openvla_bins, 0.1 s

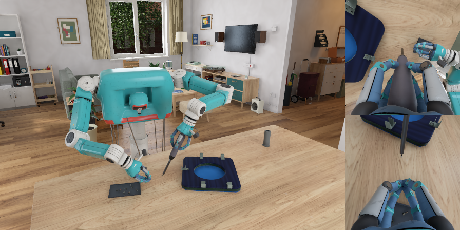R -119 305 1142, 66 62 43, -20 69 -70, 0, tips 0 -6 124, 6 0 124, 0 8 124, -8 0 124. L 22 152 1142, -43 88 19, -25 8 -96, 22, tips 0 17 122, 18 0 122, 0 -18 122, -17 0 122. Base. Camera 703, -2 -95 -32

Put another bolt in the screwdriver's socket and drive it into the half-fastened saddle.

120 128 127 112 110 134 27 128 128 128 128 128 128 128 128 128 128 128 128 134 117 134 132 133 114 15 128 128 127 128 128 128 128 128 128 128 128 127 128 128 128
